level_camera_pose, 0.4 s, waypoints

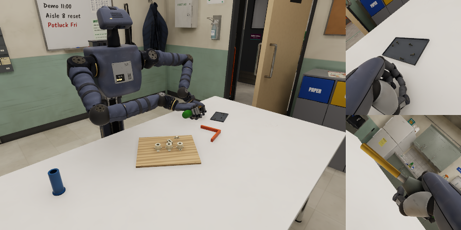R 128 460 952, 52 80 -30, 81 -58 -14, 0, tips 36 63 103, 20 35 73, 5 33 72, -9 28 69, -21 28 68. L 191 609 1333, 14 98 -13, -90 7 -43, 0, tips 17 -40 105, 19 -54 107, 7 -44 67, -10 -41 60, -22 -41 54. Camera 624, 0 41 91, 100 0 0
R532615488552580470581442486000t500500500i500500500m500500500r500500500l500500500 L548652583514598487410507457000t500500500i500500500m500500500r500500500l500500500

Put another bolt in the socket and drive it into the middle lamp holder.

R532615488552580470581443486000t498503498i502511483m500510485r498514481l498512478 L541656581516598489417507444000i500502499r500501501
